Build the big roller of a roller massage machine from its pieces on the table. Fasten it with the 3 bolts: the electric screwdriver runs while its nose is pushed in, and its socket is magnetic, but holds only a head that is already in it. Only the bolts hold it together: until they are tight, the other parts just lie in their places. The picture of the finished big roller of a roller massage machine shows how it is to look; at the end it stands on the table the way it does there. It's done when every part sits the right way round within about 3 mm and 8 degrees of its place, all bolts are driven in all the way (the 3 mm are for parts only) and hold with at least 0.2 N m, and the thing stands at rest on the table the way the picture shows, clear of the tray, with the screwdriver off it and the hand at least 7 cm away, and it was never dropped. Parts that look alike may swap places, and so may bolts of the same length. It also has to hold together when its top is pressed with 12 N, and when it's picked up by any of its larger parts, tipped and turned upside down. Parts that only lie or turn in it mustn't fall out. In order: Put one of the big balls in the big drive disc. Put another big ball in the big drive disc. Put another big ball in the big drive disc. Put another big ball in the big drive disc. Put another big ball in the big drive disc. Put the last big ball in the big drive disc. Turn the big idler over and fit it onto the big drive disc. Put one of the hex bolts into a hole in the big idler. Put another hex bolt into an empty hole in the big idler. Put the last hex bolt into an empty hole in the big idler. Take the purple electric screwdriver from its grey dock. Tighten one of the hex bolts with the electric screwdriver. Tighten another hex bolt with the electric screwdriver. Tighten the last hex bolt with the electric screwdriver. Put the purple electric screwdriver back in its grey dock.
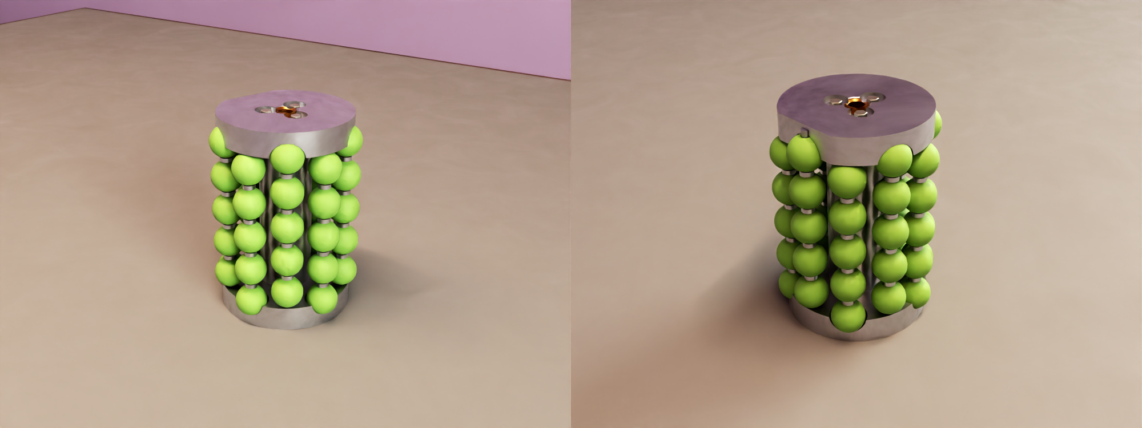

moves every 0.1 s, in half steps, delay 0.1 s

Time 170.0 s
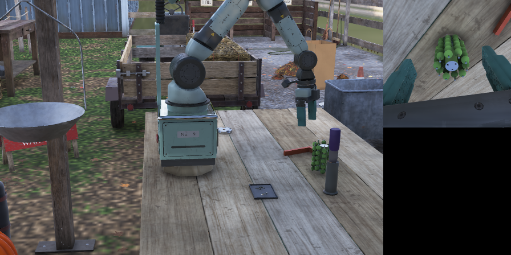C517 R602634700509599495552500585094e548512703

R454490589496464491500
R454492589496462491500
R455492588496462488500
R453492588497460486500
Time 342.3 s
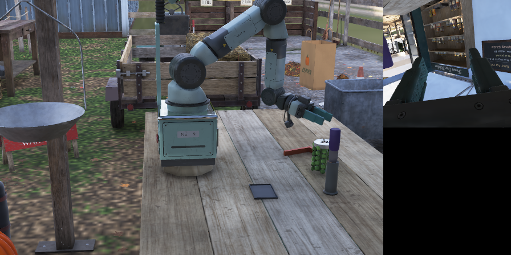C517 R618628685577530444558503581060e564529709

R495452466522452544500
R495456459518454547500
R493468454514460546500
R494482449510468544500
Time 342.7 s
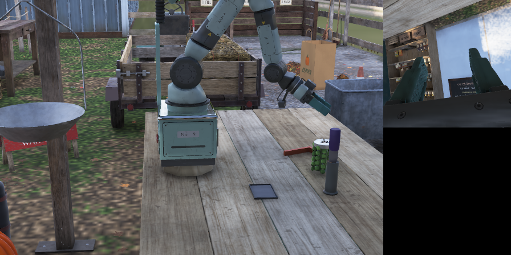C517 R617618678577561479525502597060e541507689

R494492452507476542500
R493498439506480548500
R492500422505484557500
R491500412504492561500
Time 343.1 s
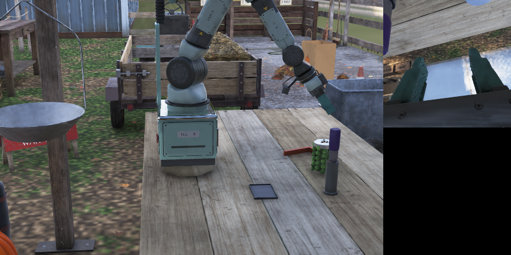C517 R615615666554584497504501600060e531504674

R487498410504498561500
R487502419503506551500
R489506430501510540500
R494512452501508529500
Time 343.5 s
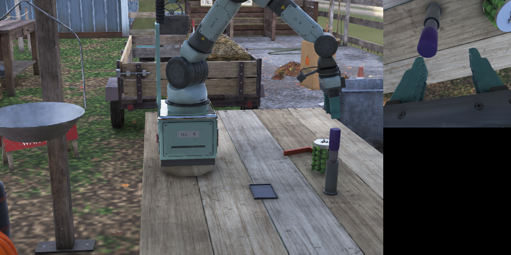C517 R612615647514599500503500600060e538512662

R497518475501504514500
R498516492500502504500
R500508500
hold
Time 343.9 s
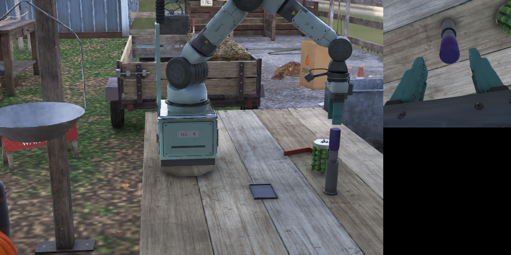C517 R611618640500600500507500600060e544517659

hold
R500500500
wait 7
R503510499
R508522502
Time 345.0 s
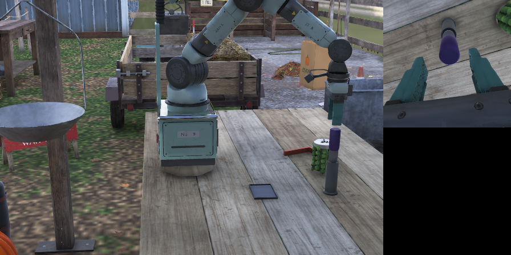C517 R612618640500600500507500600060e544517659

R507536504
R505550503500500500486
R503560502
R501564503
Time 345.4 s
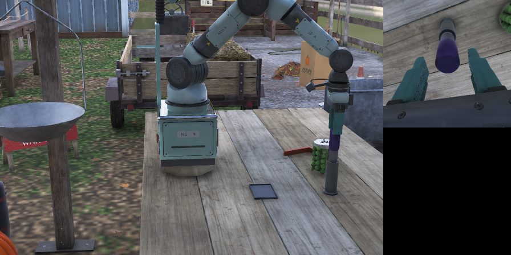C517 R613627640500600500507500600050e548521658

R500560500
R500552500
R500540500
R500526500
